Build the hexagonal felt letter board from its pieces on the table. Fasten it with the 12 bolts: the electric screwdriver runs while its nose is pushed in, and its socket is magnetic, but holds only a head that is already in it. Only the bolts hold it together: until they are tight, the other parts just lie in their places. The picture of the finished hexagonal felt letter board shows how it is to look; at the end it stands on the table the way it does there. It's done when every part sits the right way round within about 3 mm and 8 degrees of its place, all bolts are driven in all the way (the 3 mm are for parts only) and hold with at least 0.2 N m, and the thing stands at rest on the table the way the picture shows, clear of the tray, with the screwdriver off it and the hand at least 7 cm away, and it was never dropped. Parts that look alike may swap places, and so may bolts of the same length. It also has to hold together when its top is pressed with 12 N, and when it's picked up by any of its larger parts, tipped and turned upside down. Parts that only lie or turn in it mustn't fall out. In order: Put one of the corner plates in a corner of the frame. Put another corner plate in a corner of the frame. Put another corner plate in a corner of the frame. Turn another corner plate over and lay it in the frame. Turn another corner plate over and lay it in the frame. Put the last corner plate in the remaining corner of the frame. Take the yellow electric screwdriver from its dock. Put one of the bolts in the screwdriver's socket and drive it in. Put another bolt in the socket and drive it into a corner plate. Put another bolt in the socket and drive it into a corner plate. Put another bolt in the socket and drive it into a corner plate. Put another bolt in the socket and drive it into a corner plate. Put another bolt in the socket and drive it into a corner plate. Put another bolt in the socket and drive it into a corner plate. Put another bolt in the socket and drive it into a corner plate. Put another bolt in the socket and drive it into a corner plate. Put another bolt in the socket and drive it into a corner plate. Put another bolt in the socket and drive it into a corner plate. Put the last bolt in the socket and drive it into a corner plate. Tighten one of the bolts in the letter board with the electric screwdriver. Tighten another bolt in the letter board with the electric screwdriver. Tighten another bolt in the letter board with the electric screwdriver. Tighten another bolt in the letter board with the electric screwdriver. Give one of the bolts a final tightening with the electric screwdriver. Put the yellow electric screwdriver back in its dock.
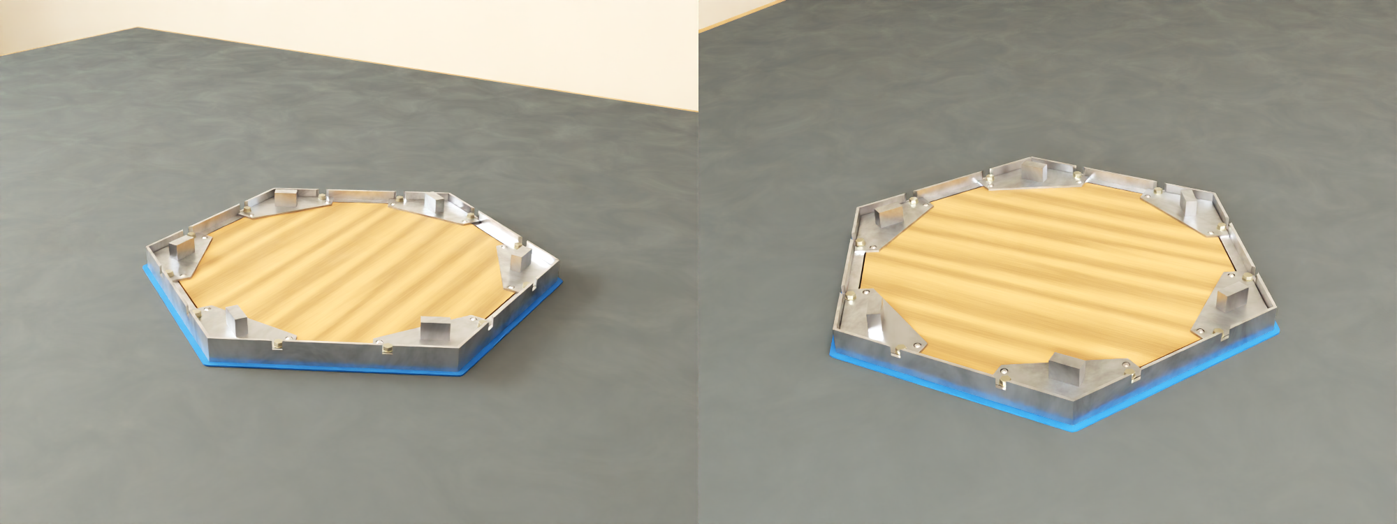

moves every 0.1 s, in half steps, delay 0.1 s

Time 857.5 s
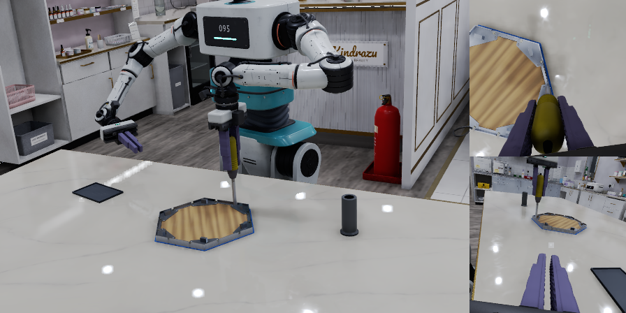C519 R403654730557523421419500442008e400585826 L480640642501600499556500583034e556575625

L500498500500502500500
L500498500500520500500
L500498500500544500500
L500498500500574500500
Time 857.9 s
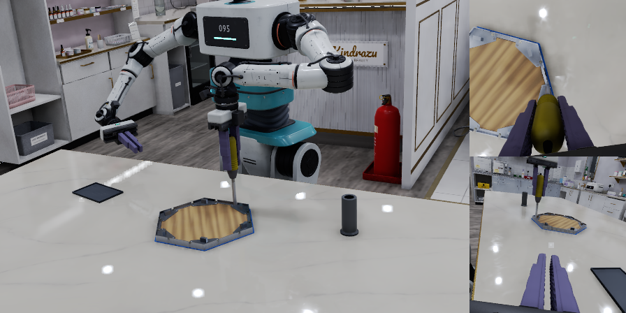C519 R403654730557523421419500442008e400585826 L480640643501600499561500579034e556575625

L499498501500596500500e499488499
L499498501500606500500
L499498501500608500500
L500498500500608500500
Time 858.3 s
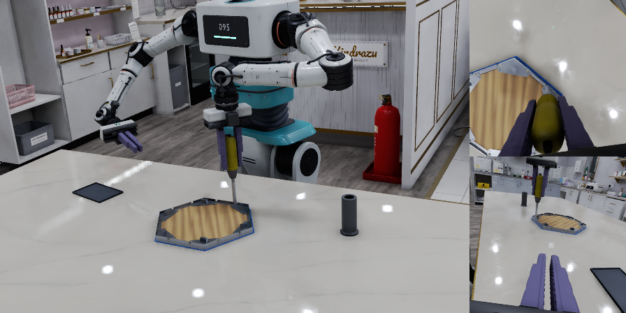C519 R402653730556523421419500442008e400584826 L480640645501600499597499524034e556573624

L500498500501608501500
L501498499501608501500e503488497
L500498500499610501500
L500498500499610501500
